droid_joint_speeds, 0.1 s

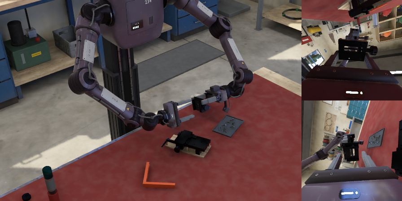R joints 50 37 -113 83 30 36 -55, 421 37 146, 15 99 -4, 36 -9 -93, 64. L joints 38 39 -67 60 -67 67 -30, 415 97 161, -16 -99 3, 92 -14 36, 78. Torso joints 822. Base. Camera 1617 -1002 1263, -68 47 -56, 59 80 -5

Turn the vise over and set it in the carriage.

[-0.02, -0.20, 0.07, -0.10, -0.06, -0.10, 0.00, 0.42, 0.00, 0.00, 0.00, 0.00, 0.00, 0.00, 0.00, 0.38, 0.000, 0.000, 0.000, 0.00]
